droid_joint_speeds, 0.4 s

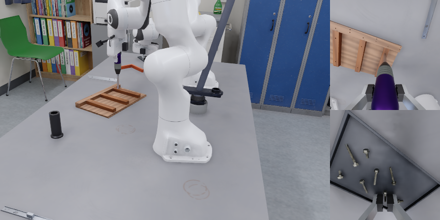R joints -34 30 -7 133 12 17 -124, 434 -698 16, 0 0 -100, -96 28 0, 6. L joints 34 16 17 120 -7 45 55, 426 -86 189, -1 1 -100, 0 -100 -1, 35. Camera -71 1325 632, 15 -89 -44, -98 -19 5

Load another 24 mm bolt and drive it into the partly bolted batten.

[0.00, 0.00, 0.00, 0.00, 0.00, 0.00, 0.00, 0.90, 0.00, 0.01, 0.00, 0.00, 0.00, 0.00, 0.01, 1.00]
